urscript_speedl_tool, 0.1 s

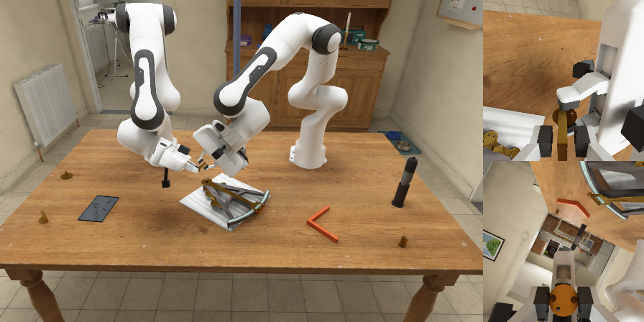R -153 595 902, 89 42 -18, -3 44 90, 24. L -122 578 910, -75 59 -30, -66 -69 29, 19. Camera 822, 1 53 85, 100 -1 0

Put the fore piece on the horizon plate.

speedl(in_tool([0.000, 0.000, 0.000, 0.00, 0.00, 0.00]), a=5) # right
rq_move(254) # right
speedl(in_tool([0.000, 0.000, 0.000, 0.00, 0.00, 0.00]), a=5) # left
rq_move(228) # left
